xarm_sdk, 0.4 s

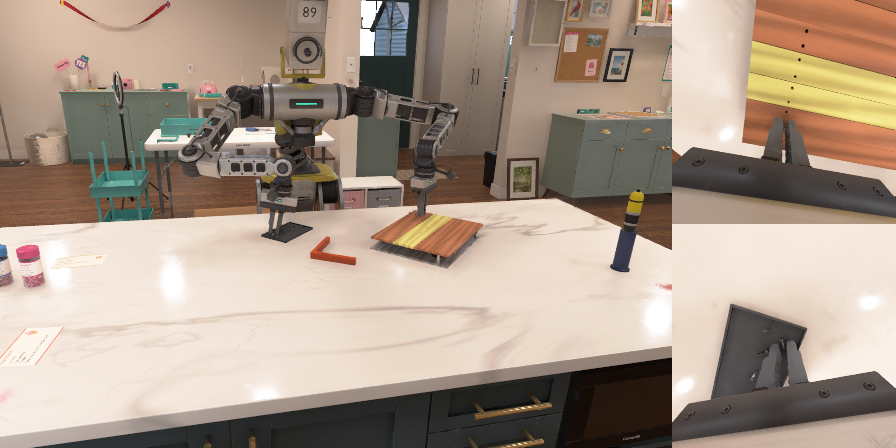R 351 -147 17, -3 -17 -98, -20 -96 18, 11. L 377 337 58, 0 0 -100, 69 -73 0, 6. Base. Camera 1789 -300 559, -91 22 -34, 23 97 2
right.set_servo_cartesian([350.6, -146.9, 17.3, 169.8, -0.1, -12.0])
right.set_gripper_position(81)
left.set_servo_cartesian([377.1, 336.9, 58.0, -179.9, 0.0, 43.3])
left.set_gripper_position(47)
base.move(0.0, 0.0, 0.0)

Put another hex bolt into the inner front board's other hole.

right.set_servo_cartesian([350.5, -146.8, 16.3, 169.9, -0.1, -11.9])
right.set_gripper_position(58)
left.set_servo_cartesian([377.0, 336.9, 57.7, -179.9, 0.0, 43.2])
left.set_gripper_position(0)
